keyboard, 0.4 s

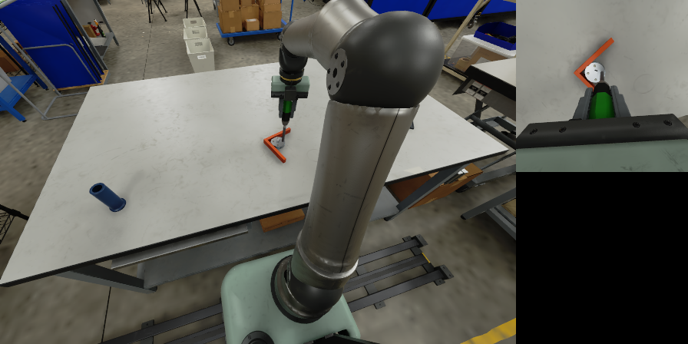R 97 403 557, 1 100 2, 100 -1 -5, 27. Base. Camera 550, 0 80 60, 100 0 0

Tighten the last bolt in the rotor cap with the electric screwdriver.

> a11 w11 x27
